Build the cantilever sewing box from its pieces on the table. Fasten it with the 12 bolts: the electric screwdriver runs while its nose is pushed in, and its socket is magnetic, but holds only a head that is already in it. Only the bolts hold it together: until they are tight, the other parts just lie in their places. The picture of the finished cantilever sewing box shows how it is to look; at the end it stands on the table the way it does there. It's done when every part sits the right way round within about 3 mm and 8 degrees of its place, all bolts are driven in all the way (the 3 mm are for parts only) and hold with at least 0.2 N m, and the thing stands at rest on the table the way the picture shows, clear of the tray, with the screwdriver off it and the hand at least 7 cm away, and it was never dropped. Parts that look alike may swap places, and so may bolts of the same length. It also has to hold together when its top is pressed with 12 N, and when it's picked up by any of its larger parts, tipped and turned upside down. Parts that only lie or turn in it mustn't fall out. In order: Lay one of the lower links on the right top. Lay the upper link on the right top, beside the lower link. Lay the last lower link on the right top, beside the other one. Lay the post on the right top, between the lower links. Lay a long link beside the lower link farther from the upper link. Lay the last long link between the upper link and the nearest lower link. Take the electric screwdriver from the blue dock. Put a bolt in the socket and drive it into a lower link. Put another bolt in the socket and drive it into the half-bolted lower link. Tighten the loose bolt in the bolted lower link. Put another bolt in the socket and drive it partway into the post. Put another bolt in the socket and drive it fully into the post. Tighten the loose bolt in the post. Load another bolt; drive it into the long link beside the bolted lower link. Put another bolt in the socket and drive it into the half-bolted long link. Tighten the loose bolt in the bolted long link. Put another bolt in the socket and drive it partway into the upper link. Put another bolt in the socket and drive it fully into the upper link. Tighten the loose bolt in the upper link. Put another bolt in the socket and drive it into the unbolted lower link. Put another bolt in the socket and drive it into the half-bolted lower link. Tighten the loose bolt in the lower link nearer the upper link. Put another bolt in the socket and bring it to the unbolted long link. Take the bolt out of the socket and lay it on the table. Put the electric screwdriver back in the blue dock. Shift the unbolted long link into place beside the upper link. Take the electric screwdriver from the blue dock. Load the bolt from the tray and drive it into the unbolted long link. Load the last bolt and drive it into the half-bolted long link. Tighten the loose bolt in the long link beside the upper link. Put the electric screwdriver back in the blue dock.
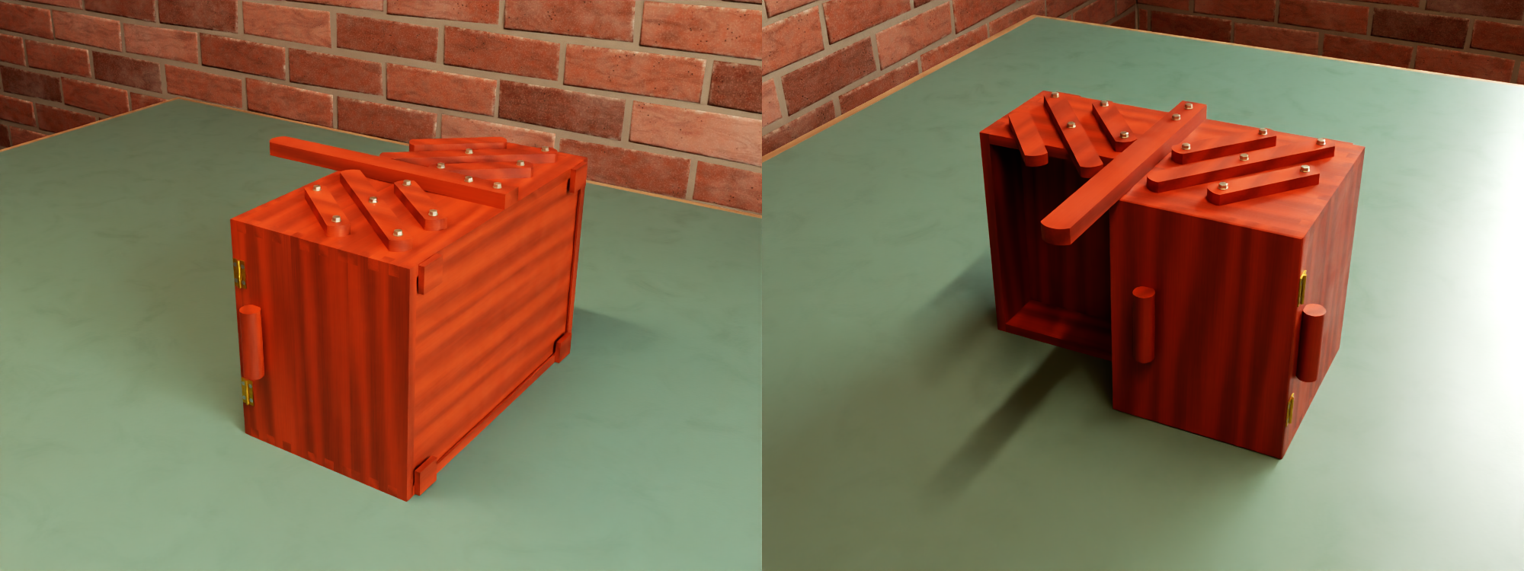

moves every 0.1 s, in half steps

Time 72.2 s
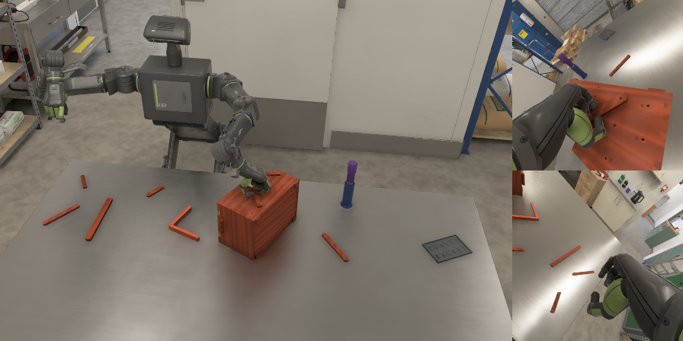C537 R321754671500600500514500401019t517523606i517570608m506544574r490540566l478539560e284758738 L501788601501600497402500479005t518467605i518438606m506456568r490460560l479461554e492742672

Lt500496499i500504499m500500497l500500498
Lm500500497r500499497l500499498
Li501504499m500500497
Lm500499498
Li501505499m500499498r499499499l500499499
Lt500496499
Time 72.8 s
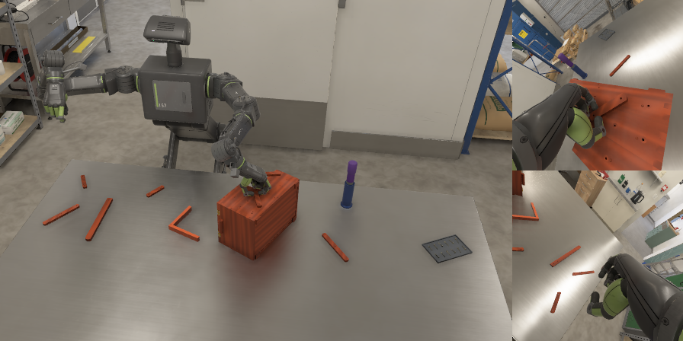C537 R321754671500600500514500401019t517523606i517570608m506544574r490540566l478539560e284758738 L501788601501600497402500479004t518467605i518438607m506456564r490459557l479460552e492742672

Lr499499499
Lr500499499l500499499
hold
Ll500499500
Lr500499500
hold
hold
hold
hold
Lt501495499
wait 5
Li501505497
L501502502500498500500
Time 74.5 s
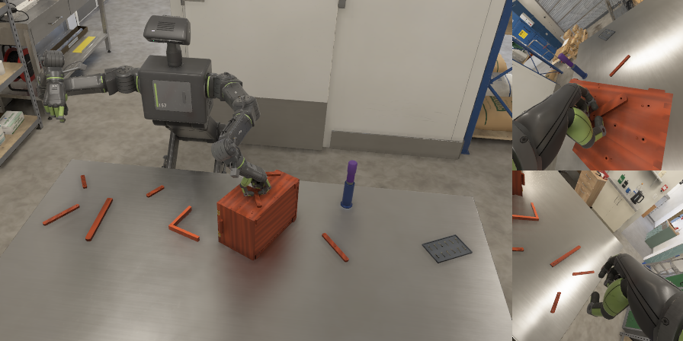C537 R321754671500600500514500401019t517523606i517570608m506544574r490540566l478539560e284758738 L501787601501600497402500479004t518466606i518439607m506455563r490457556l478458551e492742672

L503500503500494500500
L501500504500492500500
L500500503500494500500i500505498
L501500502
L501500502500496500500
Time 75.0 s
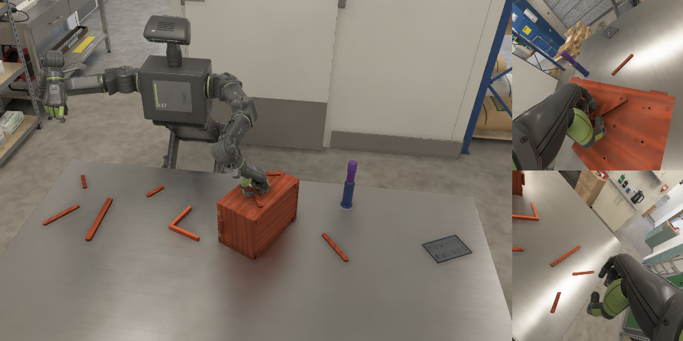C537 R321754671500600500514500401019t517523606i517570608m506544574r490540566l478539560e284758738 L501788601501600497403500474004t518466606i518439607m506455563r490457556l478458551e490743672

L501500502500494500500
L503500503500498500500
L503500503500506500500t500495498
L503498503500508500500
L501498502500508500500
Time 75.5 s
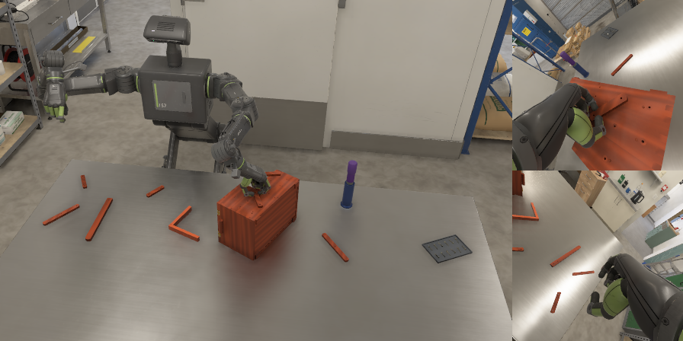C537 R321754671500600500514500401019t517523606i517570608m506544574r490540566l478539560e284758738 L501788601501600497403500476003t518466606i518440607m506455563r490457556l478458551e491743672

L501500502500502500500
L501500502498496501500t500497498i501503499
L500500503498494501500t500499500i500501500
Lt500501500i500499500
Lt500504500i499496500m500500501
